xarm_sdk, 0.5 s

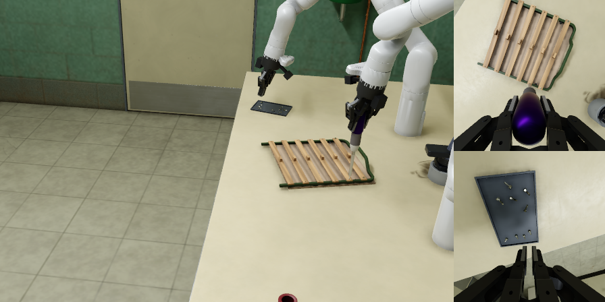R 613 -435 84, 23 -1 -97, 35 93 8, 8. L 308 87 216, 13 -16 -98, -80 -60 -1, 36. Camera 543 1535 884, 9 -87 -48, -99 -12 3
right.set_servo_cartesian([612.8, -435.2, 84.1, 175.6, 12.3, 158.6])
right.set_gripper_position(79)
left.set_servo_cartesian([308.2, 87.2, 215.7, -179.6, -11.7, -53.2])
left.set_gripper_position(360)

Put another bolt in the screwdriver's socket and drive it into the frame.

right.set_servo_cartesian([628.5, -446.9, 53.4, 179.7, 18.3, 165.0])
right.set_gripper_position(89)
left.set_servo_cartesian([308.2, 87.2, 216.6, -179.7, -11.7, -53.2])
left.set_gripper_position(0)
